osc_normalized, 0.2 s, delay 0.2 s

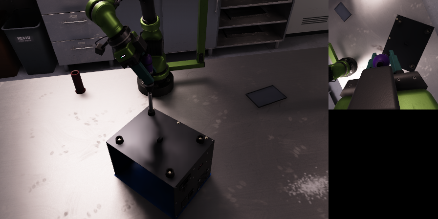R 374 -39 1099, 13 48 -87, 97 -26 0, 35. Camera 1039 -63 1587, -72 7 -69, 13 99 -4

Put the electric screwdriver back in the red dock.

[-0.092, -0.116, 0.049, 0.004, -0.003, -0.218, 1.00]
